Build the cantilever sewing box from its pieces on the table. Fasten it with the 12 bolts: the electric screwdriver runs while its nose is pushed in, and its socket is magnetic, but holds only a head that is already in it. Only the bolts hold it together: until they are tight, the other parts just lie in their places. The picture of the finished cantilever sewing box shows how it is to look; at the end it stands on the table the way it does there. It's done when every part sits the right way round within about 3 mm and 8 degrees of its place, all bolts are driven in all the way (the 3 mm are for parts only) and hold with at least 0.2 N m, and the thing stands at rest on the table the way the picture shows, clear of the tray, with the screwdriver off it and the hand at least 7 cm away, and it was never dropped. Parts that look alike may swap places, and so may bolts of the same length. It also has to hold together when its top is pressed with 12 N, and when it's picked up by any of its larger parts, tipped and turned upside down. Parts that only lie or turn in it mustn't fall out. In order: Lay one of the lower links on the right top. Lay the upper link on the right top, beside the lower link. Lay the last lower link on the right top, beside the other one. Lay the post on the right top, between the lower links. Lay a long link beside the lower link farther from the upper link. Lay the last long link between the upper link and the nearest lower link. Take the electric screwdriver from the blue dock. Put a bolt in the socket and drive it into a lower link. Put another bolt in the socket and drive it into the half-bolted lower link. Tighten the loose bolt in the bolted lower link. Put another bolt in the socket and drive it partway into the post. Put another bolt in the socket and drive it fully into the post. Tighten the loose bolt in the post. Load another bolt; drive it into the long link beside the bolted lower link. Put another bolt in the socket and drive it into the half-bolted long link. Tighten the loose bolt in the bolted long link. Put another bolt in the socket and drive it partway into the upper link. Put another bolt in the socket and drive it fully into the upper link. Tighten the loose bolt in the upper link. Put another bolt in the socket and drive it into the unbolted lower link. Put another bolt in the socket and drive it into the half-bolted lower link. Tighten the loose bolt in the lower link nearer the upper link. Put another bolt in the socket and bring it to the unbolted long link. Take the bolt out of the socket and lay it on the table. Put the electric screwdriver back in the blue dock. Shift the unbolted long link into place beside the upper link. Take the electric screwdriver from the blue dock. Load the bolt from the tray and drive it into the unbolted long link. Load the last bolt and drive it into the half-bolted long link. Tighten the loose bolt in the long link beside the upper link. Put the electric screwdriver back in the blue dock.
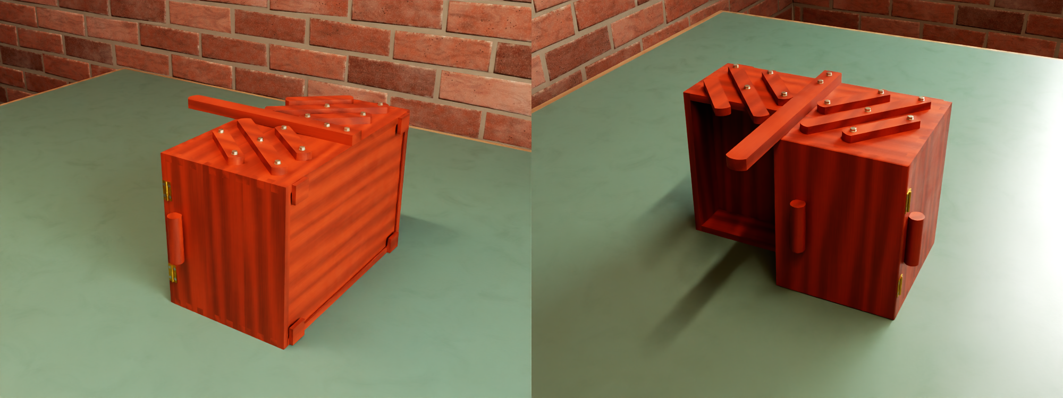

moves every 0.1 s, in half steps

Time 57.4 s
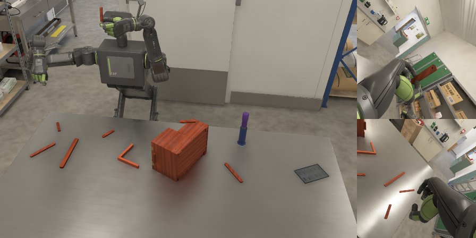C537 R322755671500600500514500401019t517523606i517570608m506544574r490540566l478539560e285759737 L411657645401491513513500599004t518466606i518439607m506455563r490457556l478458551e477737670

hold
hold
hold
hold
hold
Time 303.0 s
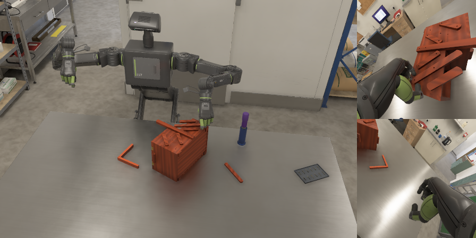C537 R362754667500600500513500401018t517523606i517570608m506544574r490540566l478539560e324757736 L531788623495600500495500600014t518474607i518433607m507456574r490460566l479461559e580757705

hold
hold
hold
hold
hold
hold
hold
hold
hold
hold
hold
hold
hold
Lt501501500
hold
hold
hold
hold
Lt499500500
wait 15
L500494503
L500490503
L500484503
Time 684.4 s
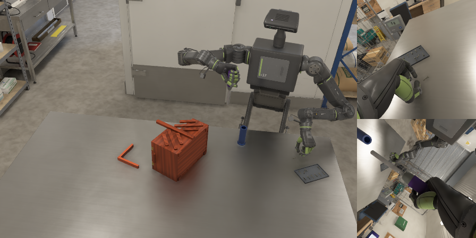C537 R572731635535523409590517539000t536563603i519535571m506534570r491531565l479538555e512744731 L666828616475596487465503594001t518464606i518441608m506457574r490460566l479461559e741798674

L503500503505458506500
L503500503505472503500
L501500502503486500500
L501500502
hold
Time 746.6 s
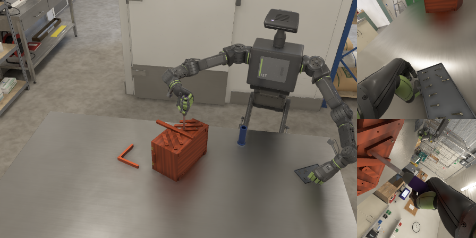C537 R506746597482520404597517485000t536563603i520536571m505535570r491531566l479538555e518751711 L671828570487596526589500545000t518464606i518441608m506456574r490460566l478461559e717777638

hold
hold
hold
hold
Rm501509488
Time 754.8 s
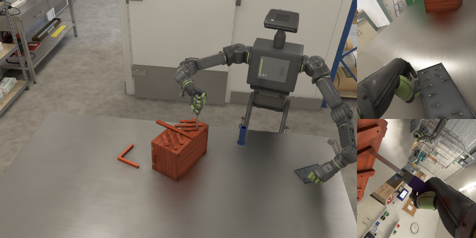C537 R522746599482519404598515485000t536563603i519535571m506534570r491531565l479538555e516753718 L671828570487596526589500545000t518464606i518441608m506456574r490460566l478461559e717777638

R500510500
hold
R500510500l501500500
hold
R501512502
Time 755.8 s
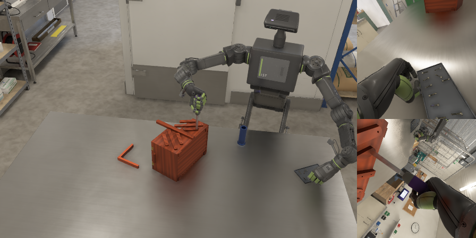C537 R522746599481520404598515484000t536563603i519535571m505534570r491531565l479538554e516753718 L671828570487596526589500545000t518464606i518441608m506456574r490460566l478461559e717777638

Ri502509486
Re505520496
Rr499512486
hold
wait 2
R501508502
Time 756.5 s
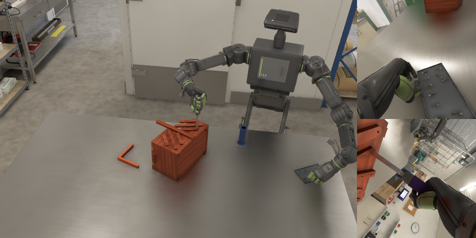C537 R522746599481520404598515484000t536563603i520535571m505534570r491531565l479538554e516755717 L671828570487596526589500545000t518464606i518441608m506456574r490460566l478461559e717777638

R501504502m500509489
R501502502l501500501
R500500503r498512486
R501496504
R501488504
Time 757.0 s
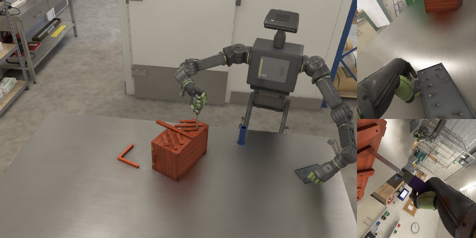C537 R522745599481520404598515484000t536563603i520535571m505534570r491531565l479538555e516754717 L671828570487596526589500545000t518464606i518441608m506456574r490460566l478461559e717777638

R503480503l501500500
R503464503
R501452504
R501450504
R501458502
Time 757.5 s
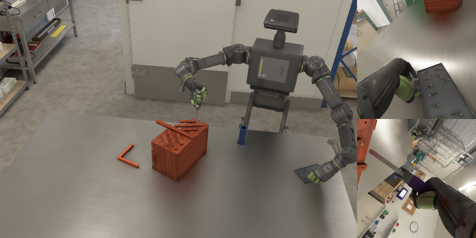C537 R522737599481519404598515484000t536563603i520535571m505534570r491531565l479538555e516751715 L671828570487596526589500545000t518464606i518441608m506456574r490460566l478461559e717777638

R501472502
R501486502
R503492503r499512486
Rl501500499
hold
hold
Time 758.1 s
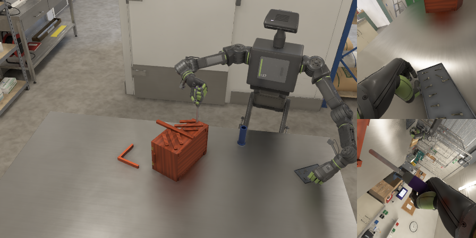C537 R522733599481519404598515484000t536563603i520535571m505534570r491531565l479538554e516749714 L671828570487596526589500545000t518464606i518441608m506456574r490460566l478461559e717777638

hold
hold
hold
hold
hold
hold
hold
hold
hold
hold
Rl501501500
hold
hold
hold
hold
hold
hold
hold
Rr499512487l501500500
hold
Rm500509488
hold
hold
hold
hold
hold
Ri501509486
hold
hold
hold
hold
Rr499512486l501499500
hold
hold
hold
hold
hold
hold
Rl501501500
hold
hold
hold
hold
hold
hold
hold
hold
hold
hold
hold
Ri502509487
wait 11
L500500503
Ri501508486 L499500506498502501500i500502499
L499502506t500498499i501504498m500500498r500500498l501500499
Rr499511486 L499504506500502503500t500497498i501505497m500500497r500500497l501500497
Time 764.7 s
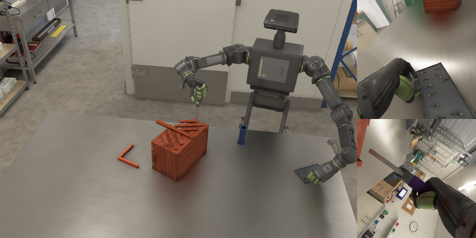C537 R522733599481519404598515484000t536563603i520535571m505534570r491531565l479538555e516749714 L671829571487596526590500544000t518463606i519444607m506456573r490460565l479461559e718778638

L498504507498502504500t500496498i501504498m500500497
L498504507498502504500t500498499m500500497r500500497
L499506508498502504500t499501502i499497502m500500503r500500502l500500502
L499508508498502504500i499497502m500500502r500500502
L498506507498502504500l500500503
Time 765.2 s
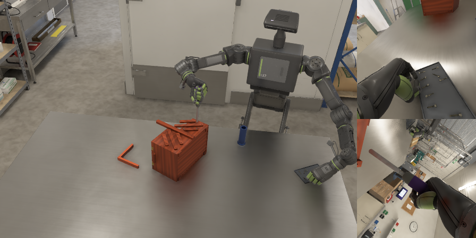C537 R522733599481519404598515484000t536563603i520535571m505534570r491531565l479538555e516749714 L670831572484595525591504542000t517462606i519444607m506457573r490460564l479461558e718780639

L498504507m500500501r500500502
L499506506498502501500
L500508503498502501500
L500506503m500500501
L500504503
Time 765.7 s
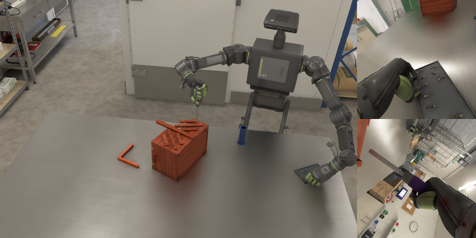C537 R522733599481519404598515484000t536563603i520535571m505534570r491531565l479538555e516749714 L670833572483595524591506541000t517463607i519443608m506457574r490460566l479461560e718781640

L500504503
L500504503
L501498502
Rr498511486
Rl501500500 Lt501500500
Rm499509489
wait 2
Ri502509486
Rr499512486
Rm500509489
Lt499500500
hold
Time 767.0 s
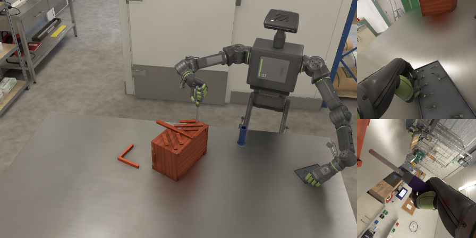C537 R522733599481519404598515484000t536563603i520535571m505534570r491531565l479538555e516749714 L669834572483595524591506541000t518463606i519443608m506457574r490460566l479461560e717781640

L501496504
hold
Rr499512486 L501496504
Rm501509488 L501498507
L499498508
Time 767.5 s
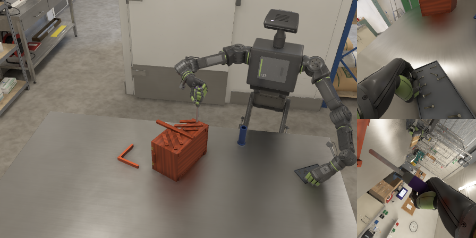C537 R522733599481519404598515484000t536563603i520535571m506534570r491531565l479538555e516749714 L669834573483595524591506541000t517463606i519443608m506457574r490460566l479461560e718781640

L498498507
L499498506
L501498507
L499498508
L498498507
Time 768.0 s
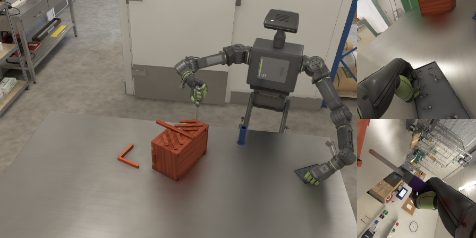C537 R522733599481519404598515484000t536563603i520535571m506534570r491531565l479538555e516749714 L669834575483595524591506541000t517462606i519443608m506457574r490460566l479461560e720782642

Rm500509489 L498498507
L498498507
L499500506
Lt501501500
Lt501500500i500501500
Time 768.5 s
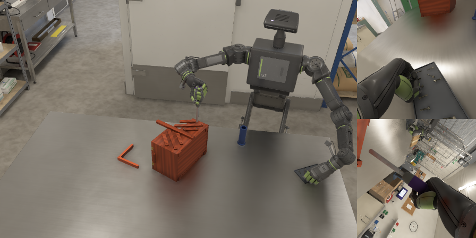C537 R522733599481519404598515484000t536563603i520535571m506534570r491531565l479538555e516749714 L668834575483595524591506541000t518462606i519443608m506457574r490460566l479461560e720783642

Rm499509489 Lt500496500i500505500
L501502502
Li501505500
Lt500502501i500501500
Lt500496498i501505497m500500499r500500498l500500499
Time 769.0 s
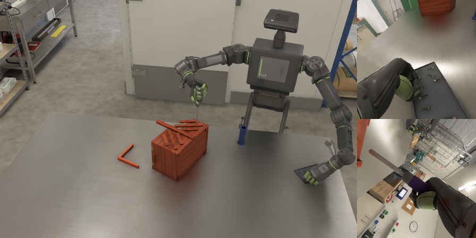C537 R522733599481519404598515484000t536563603i520535571m505534570r491531565l479538555e516749714 L668834575483595524591506541000t518460606i519447608m506457574r490460566l479461560e720783642

Lt501492495i502509494m500500497r500500497l500500497
Lt501493496i502507495
Lt501492495i502508495m500500497r500500497
Rm500509488 L501500504m500500497r500500497l501499498
Lt501491495i499509495m500500497l501499498
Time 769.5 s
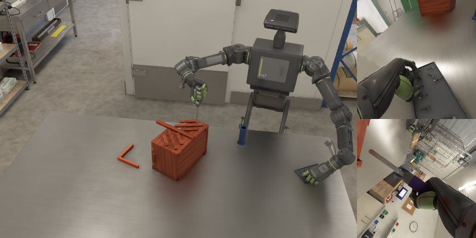C537 R522733599481519404598515484000t536563603i520535571m505534570r491531565l479538555e516749714 L668834575483595524591506541000t517460606i524447608m506457570r490460562l479461556e720783642

Rr499512487 Lt502490494i497509494m500500497r500500497l501499498
Lt503489494i497509494m500500497r500499497l500500498
Ri501509486 Li496510493m500500497l500500498
Lt502491495i499511493r500499498
Lt503490495m500499498r500499498l500499498
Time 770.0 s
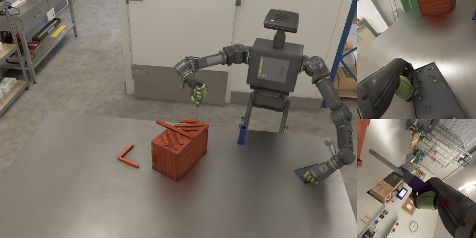C537 R522733599481519404598515484000t536563603i520535571m505534570r491531565l479538555e516749714 L668834575483595524591506541000t517458605i520448607m506457566r490459558l479460553e720783642

Lt503490494i502511493m500499498
Rm501509488 Lt503489494
Lm500499498r500499499l500499499
hold
L503502503t503493496i502508495m500500501r500500501l500500501
L503500503t502500500i500500499m500500504r500500504l500501503
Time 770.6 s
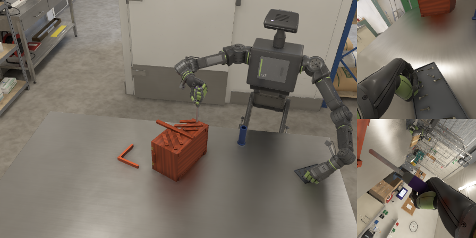C537 R522733599481519404598515484000t536563603i520535571m506534570r491531565l479538555e516749714 L668834575483595524591506541000t516458605i519448607m506455563r490458557l478458551e720783642

L504490499t501505502i499494501m500501508r500502508l500501505
L505480496t501506502l500501504
Rm500509488 L509474485i499495501r499500504
L512476477m500500502r500500502l500500502
L511482478m500500502r500500502
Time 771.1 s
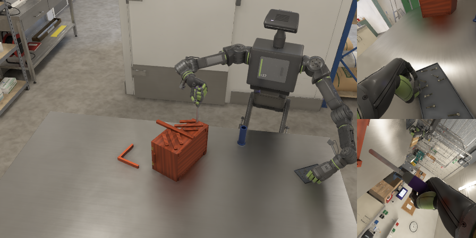C537 R522733599481519404598515484000t536563603i520535571m506534570r491531565l479538555e516749714 L670830572483595524591506541000t517464606i518442608m507456571r490459565l478460557e719780640

L507486486m500500502l500500502
L505492493m500500502l501501502
Rm499509489r499512486 Lm500500502
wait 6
Rm500509488
hold
Ri502508486
Rl501500499
hold
hold
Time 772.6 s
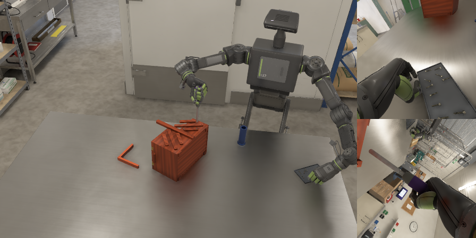C537 R522733599481519404598515484000t536563603i520535571m506534570r491531565l479538554e516749714 L671828570483595524591506541000t517464607i518441608m507456574r490460566l479461559e717778638

hold
hold
Rm501509489
hold
Rl501500500
hold
hold
Rl501501500
Rm500509488
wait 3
Rm499509488
Rl501500501 L505496503500502500500
L511496507500504500500
L520496509502506499500
L530498514500508497500
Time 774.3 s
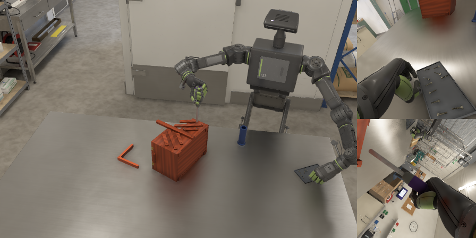C537 R522733599481519404598515484000t536563603i520535571m505534570r491531565l479538555e516749714 L673828571484595525592505538000t517464607i518441608m507456574r490460566l479461559e717777638

L537496516502508496500
L541496518502510496500
Ri501509486r498511486 L540496517502512496500
L536498515502510496500
L529496513500508497500
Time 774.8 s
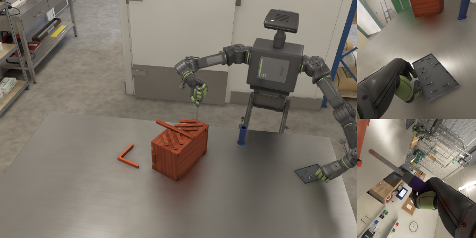C537 R522733599481519404598515484000t536563603i520535571m505534570r491531565l479538555e516749714 L683828574489596527595502530000t517464607i518441608m507456574r490460566l479461559e721776638

L520496512502506499500
Rm500509489l501500500 L512498508
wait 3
Rm501509488r499512486
hold
hold
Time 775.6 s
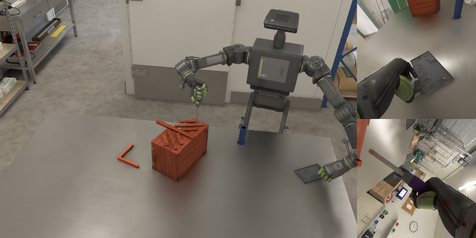C537 R522733599481519404598515484000t536563603i520535571m506534570r491531565l479537555e516749714 L686828576491595529596501527000t517464607i518441608m507456574r490460566l479461559e722775639

hold
hold
hold
Rl501499500
Rr499512486
Rm500509488
hold
hold
hold
Rl501501500
hold
Rm499509489
hold
hold
hold
hold
hold
Rm500509488
hold
Ri502509486
hold
hold
hold
hold
hold
Rm501509488
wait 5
Rm500509488
hold
hold
hold
hold
Rm499509488 L501498504
L499500506i500501500
L499502506498502501500
L498504507t500500499i500502499
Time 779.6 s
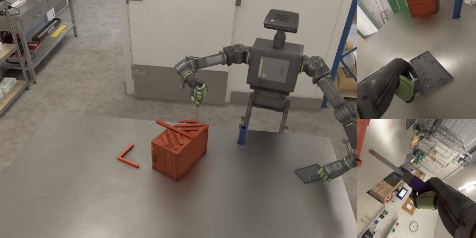C537 R522733599481519404598515484000t536563603i520535571m505534570r491531565l479538555e516749714 L686829576491595528596501527000t517464607i518442608m507456574r490460566l479461559e722776639

L496504508498502501500t500499500i500501500
L499504508500502503500t500500499i500501499
L499506508500502503500t501497499i501503499m500500498r500500498l500500499
L499508508t501497498i501504498m500500497r500500497l500500497
L499506508498502501500t501497498i501504498m500500497l501500497
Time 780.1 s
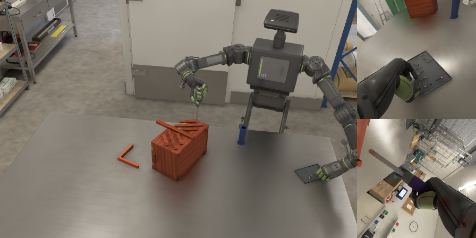C537 R522733599481519404598515484000t536563603i520535571m505534570r491531565l479538555e516749714 L686831578490595528597503525000t518462605i519445607m507456572r490460565l479461558e723777640

Rm500509489 L499506506t499501501i499498501m500500502r500500501l500500501
L499506506500500503500t499502502m500500502l500500502
L499506506500500503500
L501506504t500501501m499500501l500500501
L500506503
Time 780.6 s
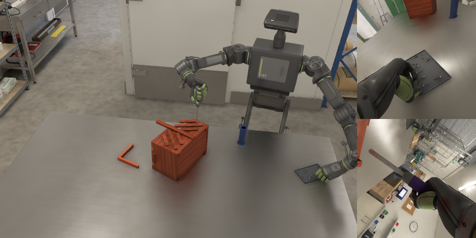C537 R522733599481519404598515484000t536563603i520535571m505534570r491531565l479538555e516749714 L685833578489595528597504524000t517463606i518443608m506456574r490460566l479461559e723779641

L500504503
Ri501509486 L500502503
Rm501509488 L500504503
L501496502
L501496502
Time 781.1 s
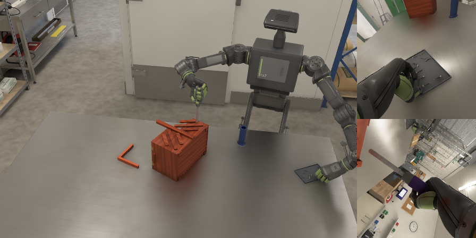C537 R522733599481519404598515484000t536563603i520535571m506534570r491531565l479538555e516749714 L685834578489595528597504525000t518463606i518443608m506456574r490460566l479461559e722779641

hold
hold
Rm500509488
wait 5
L500496503
hold
Rm499509488 L499498506
hold
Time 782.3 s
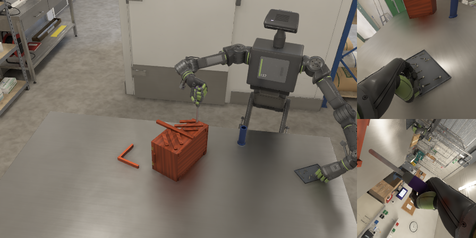C537 R522733599481519404598515484000t536563603i520535571m505534570r491531565l479538555e516749714 L685834579489595528597504524000t518463606i518443608m506456574r490460566l479461559e723779641

L499498506
L499496508
L499498508
L501498507
L499498508
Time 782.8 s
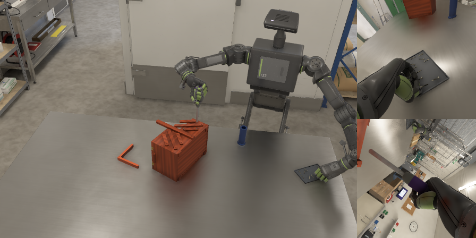C537 R522733599481519404598515484000t536563603i519535571m505534570r491531565l479538555e516749714 L685834580489595528597504524000t518463606i518443608m506456574r490460566l479461559e724780642

Rm500509488 L499498508
L498498507
L498500507
L499502506
hold
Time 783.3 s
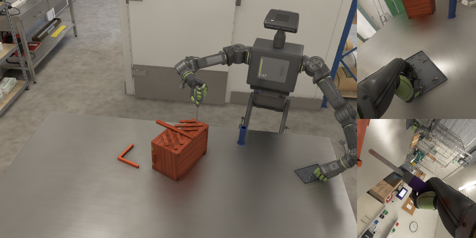C537 R522733599481519404598515484000t536563603i519535571m505534570r491531565l479538555e516749714 L684834581489595528597504525000t518463606i518443608m506456574r490460566l479461559e725781643

Ri502509486 Lt500498500i500502500
L500502503t500496500i501505500
hold
Rm501509488 Lt500497501i501505500
Lt500501500i500501499
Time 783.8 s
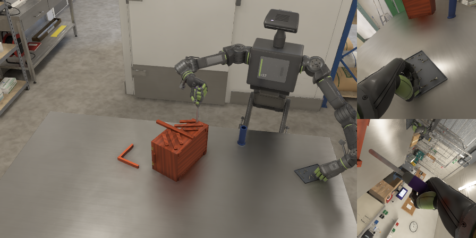C537 R522733599481519404598515484000t536563603i520535571m506534570r491531565l479538555e516749714 L684834581489595527597504525000t518460606i519447609m506457574r490460566l479461559e725781643

Lt501496497i501505496m500500499r500500499l500500499
Lt501491493i502509493m501500497r500500497l501500497
Lt501488493i502511493
Lm500500497r500500497
Lm500500497r500500497l500500498
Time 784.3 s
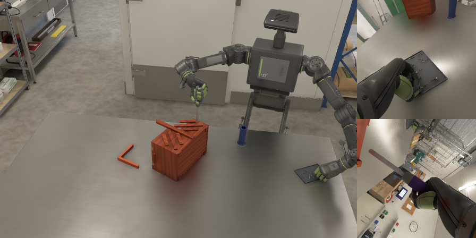C537 R522733599481519404598515484000t536563603i520535571m506534570r491531565l479538555e516749714 L684834581489595528597504525000t518460606i519447608m506456571r490460562l479461556e725781643

Rm500509488 Lm500500497l500500498
Lm500500497r500500497l500499498
Lm500500497r500500497l501499498
Lm500500497l500499498
Rm499509488l500499500 Lm500500497r500499498l500499498
Lm500500497
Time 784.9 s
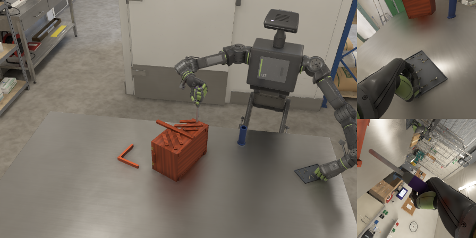C537 R522733599481519404598515484000t536563603i520535571m506534570r491531565l479538555e516749714 L684834581489595528597504525000t518460606i519447608m507456565r490460558l479459553e725781643

Lm500499498r499499498l500499498
Lm500499498r499499499
Lm500499499
Lr500498499
Rl501501499
hold
Rm500509489
hold
Lt501488492
hold
Rl501500500
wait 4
Rm501509488l500500501
Ri501509486
Rl501500500
R503496503l501500500
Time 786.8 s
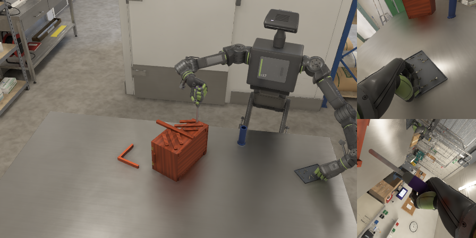C537 R522733599481519404598515484000t536563603i520535571m506534570r491531565l479538555e516749714 L684834581489595528597504525000t518460606i519447608m507455563r490457556l478458551e725781643

R514498501 L501498502
R528498500502498499500 L501494502
R547498500500494497500 L501486502
R562496500500492497500m500509488 L500476503
R581498501500492497500 L495460504501496502500
